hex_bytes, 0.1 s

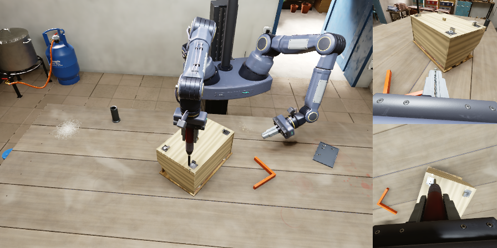R 19 717 714, 0 100 1, -97 0 25, 32. L 375 896 912, -89 39 -24, -25 4 97, 2. Base. Camera 1033, 1 67 74, 100 -1 0

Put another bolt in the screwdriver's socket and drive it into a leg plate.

800800800800800800CDC87F8288B78058CC7E2FFF800800800
